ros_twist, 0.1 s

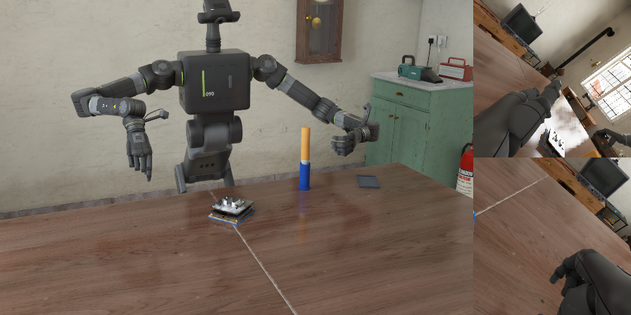R 500 -367 153, 0 1 -100, 100 2 0, 30, tips 16 16 124, 15 78 125, 6 44 74, -10 40 66, -22 39 59. L 505 281 207, -24 -97 0, -97 24 1, 0, tips 64 -95 80, 23 -80 105, 5 -84 111, -13 -78 106, -32 -69 91. Base. Camera 1864 -494 671, -90 29 -33, 31 95 -2

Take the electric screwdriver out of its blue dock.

right_twist: {linear: {x: 0.000, y: -0.004, z: -0.001}, angular: {x: 0.00, y: 0.00, z: 0.00}}
right_gripper: {position: 0.030}
right_thumb: {thumb_x: 0.000, thumb_y: 0.000, thumb_z: 0.000}
right_index: {index_x: 0.000, index_y: 0.000, index_z: 0.000}
right_middle: {middle_x: 0.000, middle_y: 0.000, middle_z: 0.000}
right_ring: {ring_x: 0.000, ring_y: 0.000, ring_z: 0.000}
right_little: {little_x: 0.000, little_y: 0.000, little_z: 0.000}
left_twist: {linear: {x: -0.037, y: -0.163, z: 0.042}, angular: {x: 0.00, y: 0.00, z: 0.00}}
left_gripper: {position: 0.000}
left_thumb: {thumb_x: 0.000, thumb_y: 0.000, thumb_z: 0.000}
left_index: {index_x: 0.000, index_y: 0.000, index_z: 0.000}
left_middle: {middle_x: 0.000, middle_y: 0.000, middle_z: 0.000}
left_ring: {ring_x: 0.000, ring_y: 0.000, ring_z: 0.000}
left_little: {little_x: 0.000, little_y: 0.000, little_z: 0.000}
cmd_vel: {linear: {x: 0.000, y: 0.000}, angular: {z: 0.00}}
